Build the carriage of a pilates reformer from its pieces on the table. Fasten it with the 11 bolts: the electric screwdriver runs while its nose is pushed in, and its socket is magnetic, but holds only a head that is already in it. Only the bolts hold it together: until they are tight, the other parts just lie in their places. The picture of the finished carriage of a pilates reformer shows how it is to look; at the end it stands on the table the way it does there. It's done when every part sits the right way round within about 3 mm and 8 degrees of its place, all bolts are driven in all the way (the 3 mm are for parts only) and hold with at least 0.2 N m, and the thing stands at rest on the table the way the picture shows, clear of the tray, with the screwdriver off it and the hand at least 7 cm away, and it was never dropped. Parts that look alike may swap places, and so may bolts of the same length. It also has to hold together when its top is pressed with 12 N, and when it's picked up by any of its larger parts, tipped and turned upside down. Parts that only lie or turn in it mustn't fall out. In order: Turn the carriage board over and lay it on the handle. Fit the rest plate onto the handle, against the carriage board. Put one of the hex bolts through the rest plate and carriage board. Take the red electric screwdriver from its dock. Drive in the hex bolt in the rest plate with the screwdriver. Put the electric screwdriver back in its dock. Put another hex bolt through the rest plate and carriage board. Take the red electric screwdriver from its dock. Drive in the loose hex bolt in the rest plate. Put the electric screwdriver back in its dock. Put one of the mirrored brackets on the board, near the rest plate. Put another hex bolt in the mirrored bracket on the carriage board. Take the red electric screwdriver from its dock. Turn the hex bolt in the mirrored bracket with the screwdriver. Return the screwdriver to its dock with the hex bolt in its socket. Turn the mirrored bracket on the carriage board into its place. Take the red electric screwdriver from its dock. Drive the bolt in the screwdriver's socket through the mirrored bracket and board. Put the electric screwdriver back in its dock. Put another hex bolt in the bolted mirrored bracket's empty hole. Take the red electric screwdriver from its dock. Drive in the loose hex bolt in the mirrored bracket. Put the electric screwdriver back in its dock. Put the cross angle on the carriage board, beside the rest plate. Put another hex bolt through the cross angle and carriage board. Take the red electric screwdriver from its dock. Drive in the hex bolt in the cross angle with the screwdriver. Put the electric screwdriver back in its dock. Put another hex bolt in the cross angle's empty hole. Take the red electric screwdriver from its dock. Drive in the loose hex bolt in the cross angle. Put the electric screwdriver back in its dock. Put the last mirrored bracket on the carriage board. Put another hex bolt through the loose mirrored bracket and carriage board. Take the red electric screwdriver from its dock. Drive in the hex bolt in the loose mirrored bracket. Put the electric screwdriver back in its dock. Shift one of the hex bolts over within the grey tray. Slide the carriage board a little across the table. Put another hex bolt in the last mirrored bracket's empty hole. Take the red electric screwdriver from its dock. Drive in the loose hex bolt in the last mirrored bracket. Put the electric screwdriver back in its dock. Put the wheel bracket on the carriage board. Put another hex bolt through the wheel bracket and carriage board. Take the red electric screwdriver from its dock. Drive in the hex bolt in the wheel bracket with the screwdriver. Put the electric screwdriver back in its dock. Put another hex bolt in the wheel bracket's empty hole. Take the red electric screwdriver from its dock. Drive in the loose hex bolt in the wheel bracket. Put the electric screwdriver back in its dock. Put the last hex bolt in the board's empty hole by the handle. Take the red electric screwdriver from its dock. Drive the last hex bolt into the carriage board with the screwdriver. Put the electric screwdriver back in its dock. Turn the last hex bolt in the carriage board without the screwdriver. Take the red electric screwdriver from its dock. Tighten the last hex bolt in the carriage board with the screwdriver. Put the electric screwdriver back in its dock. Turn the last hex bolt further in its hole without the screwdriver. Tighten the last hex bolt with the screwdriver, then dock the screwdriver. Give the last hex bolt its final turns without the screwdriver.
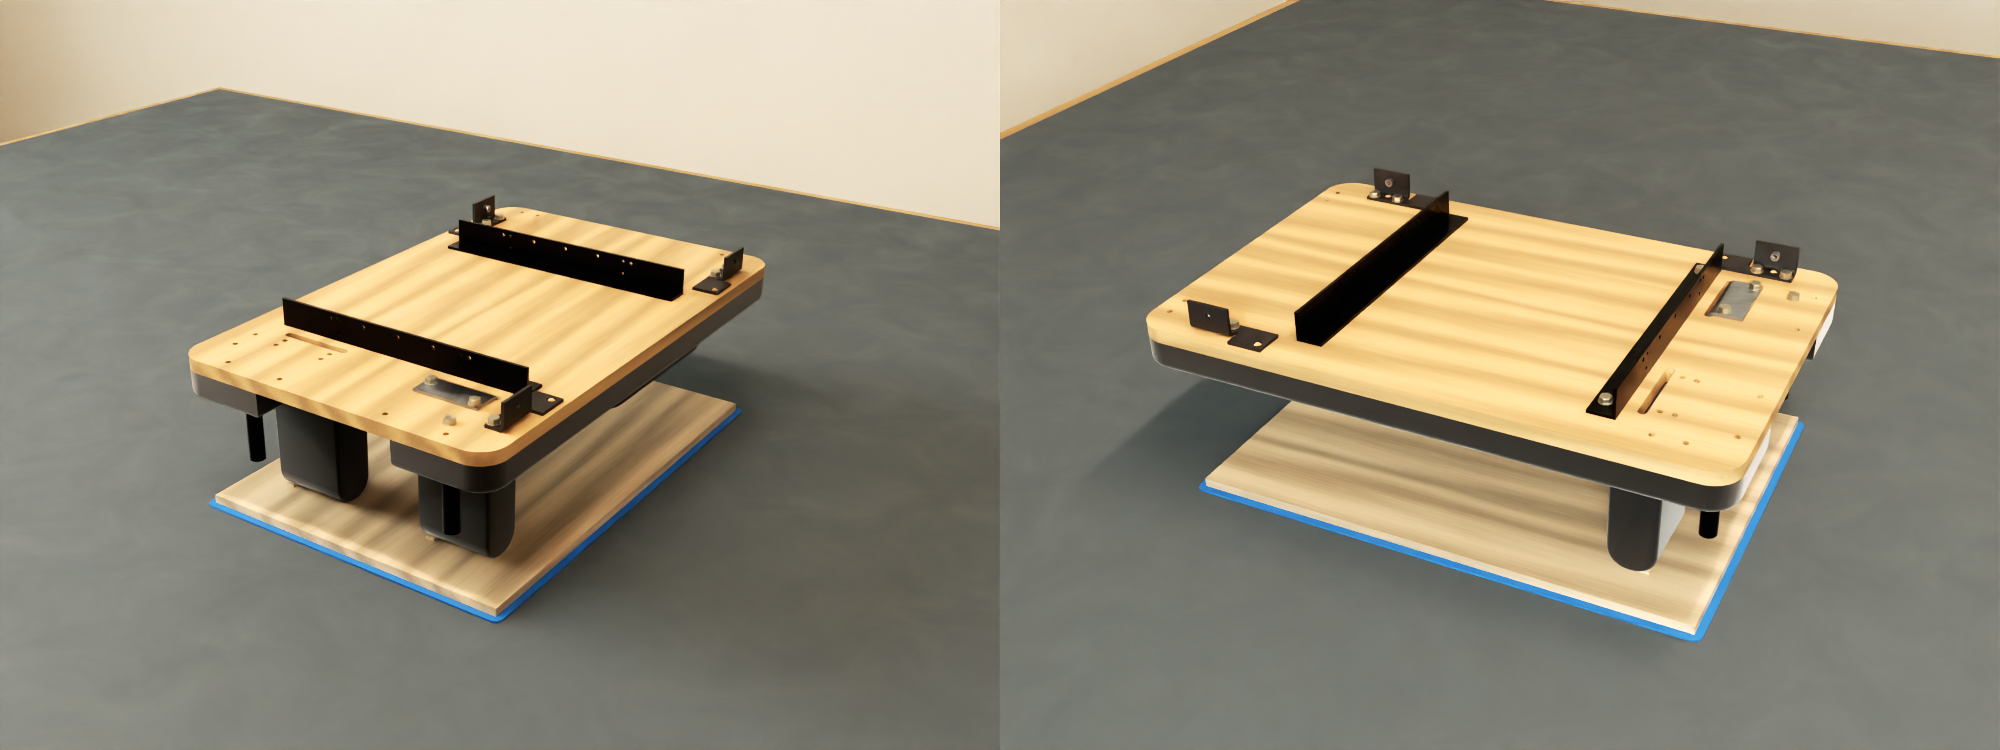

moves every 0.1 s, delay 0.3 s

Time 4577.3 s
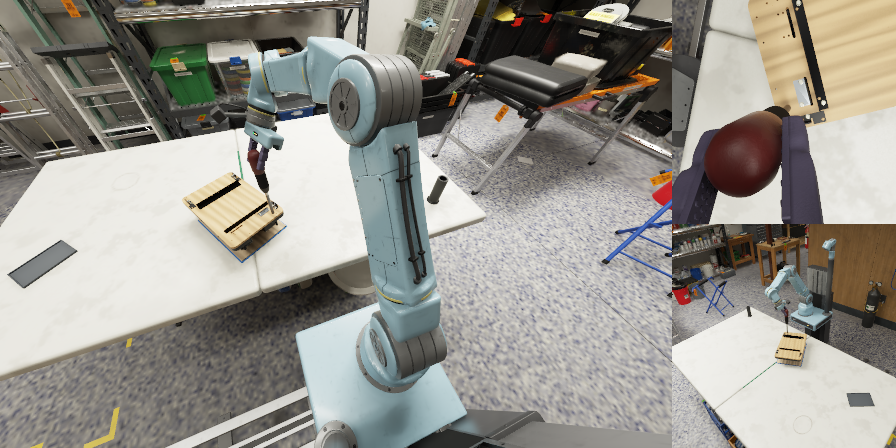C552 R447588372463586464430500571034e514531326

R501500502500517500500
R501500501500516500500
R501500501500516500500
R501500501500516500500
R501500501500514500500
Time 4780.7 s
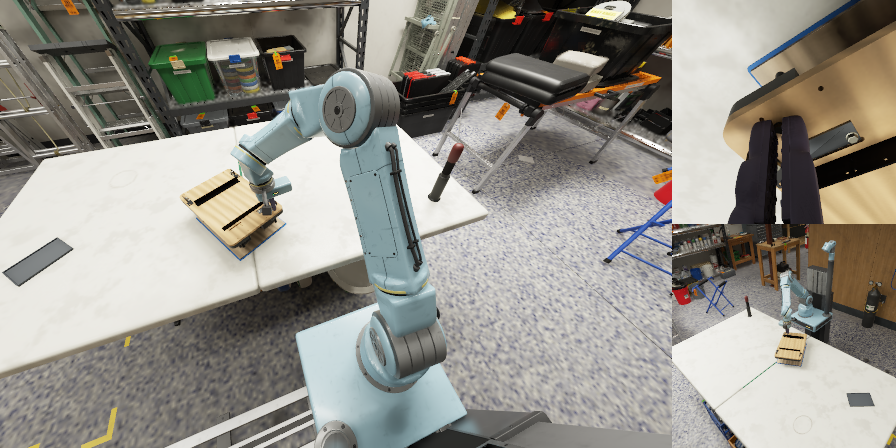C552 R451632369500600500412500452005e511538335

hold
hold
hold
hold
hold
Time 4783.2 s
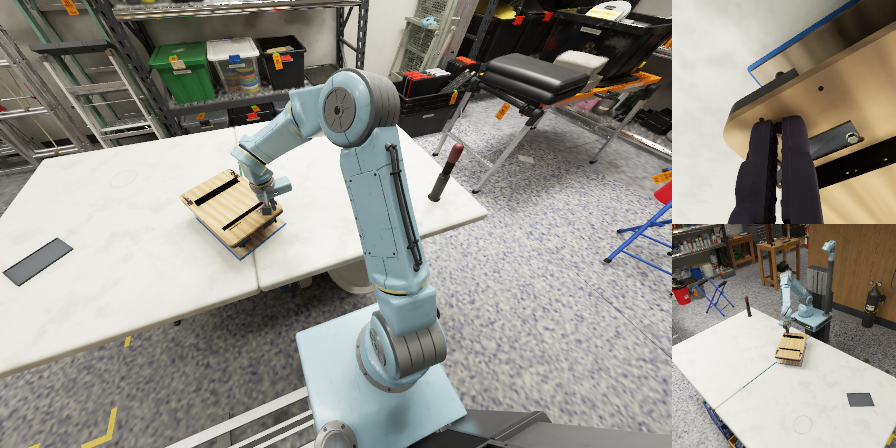C552 R451632369500600500412500452005e511538335

hold
hold
hold
hold
hold
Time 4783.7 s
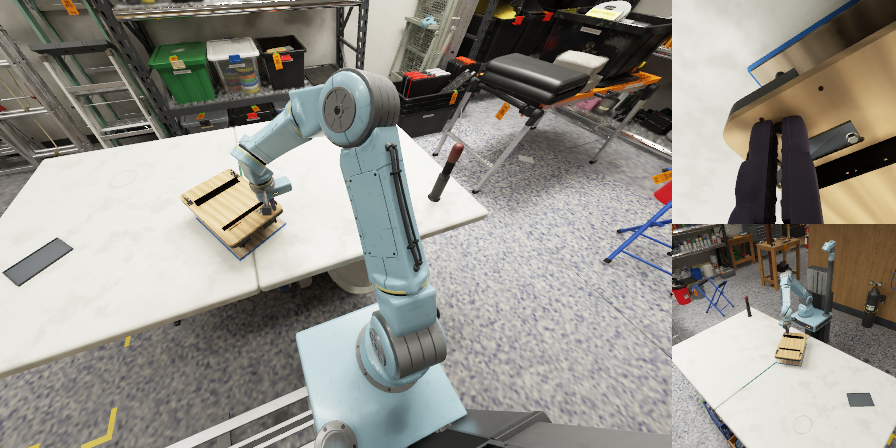C552 R451632369500600500412500452005e511538335

hold
hold
hold
hold
hold
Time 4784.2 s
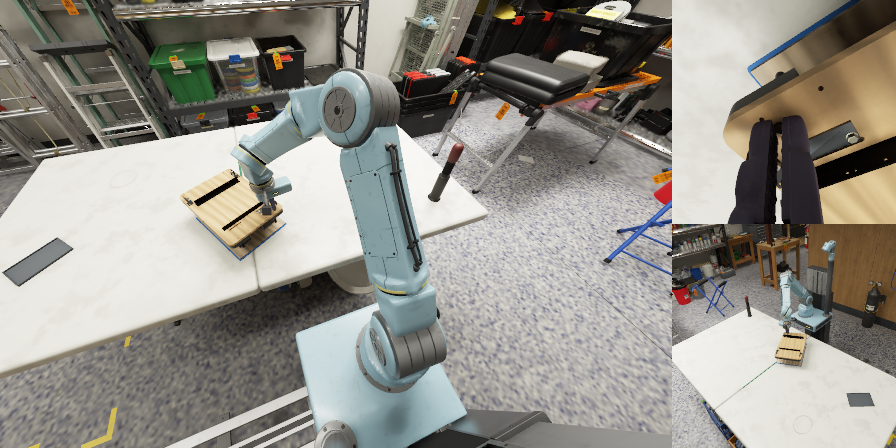C552 R451632369500600500412500452005e511538335

R500500500500503500500
R500500500500510500500
R500500500500515500500
R500500500500517500500
R500500501500518500500
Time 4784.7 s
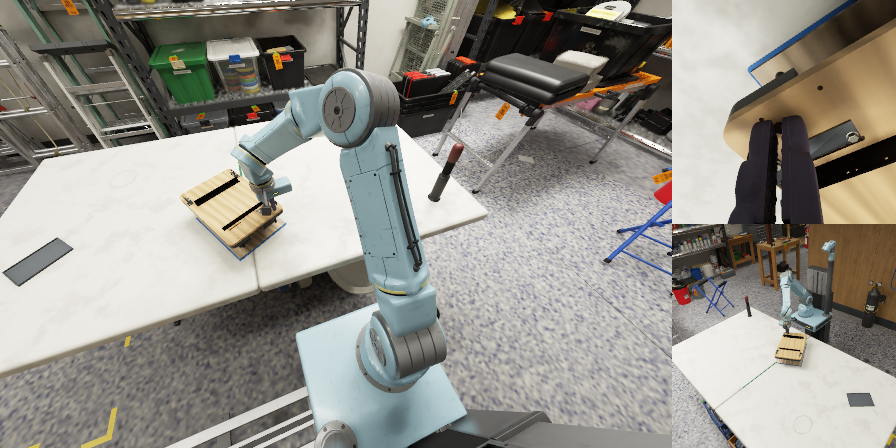C552 R451632369500600500411500455005e510538335

R500500501500518500500
R500500501500517500500e499499499
R500500501500517500500
R501500500500515500500
hold
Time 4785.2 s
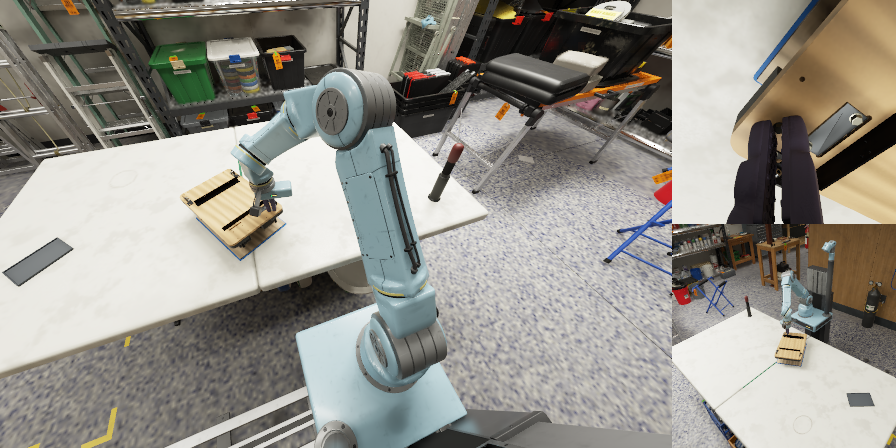C552 R451632370500600500401500486005e508537333

hold
R500500500
hold
hold
hold
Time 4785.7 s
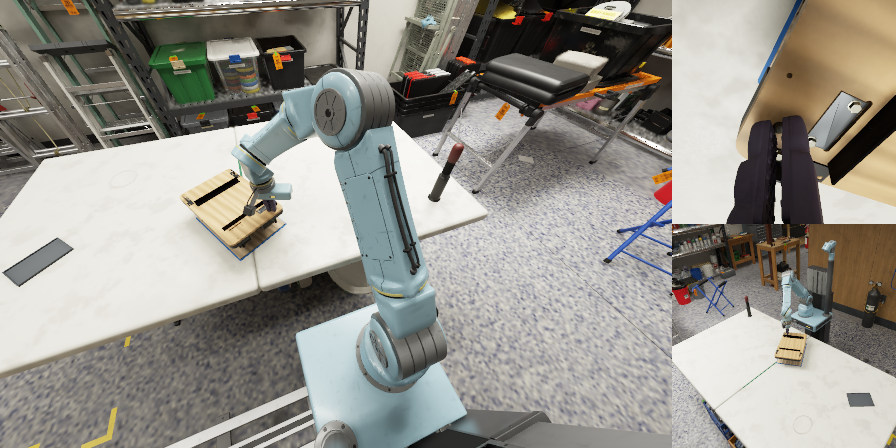C552 R451632370499600500400499502005e508537332

hold
hold
hold
hold
hold
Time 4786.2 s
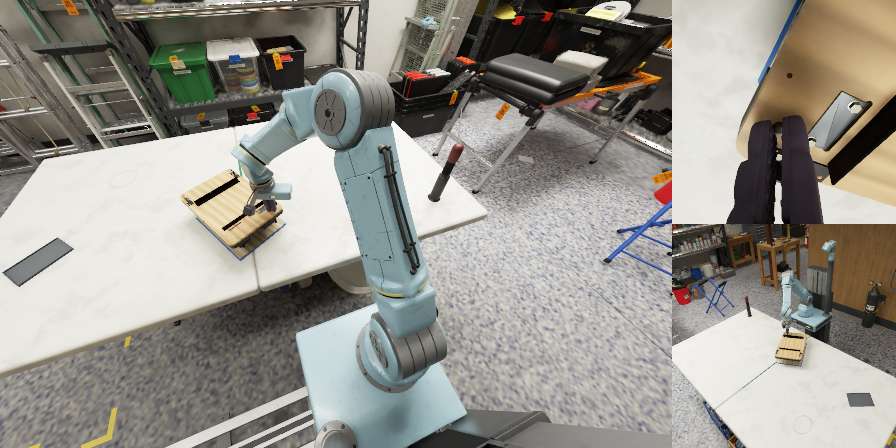C552 R451632370500600500400500502005e508537332

hold
hold
hold
hold
hold
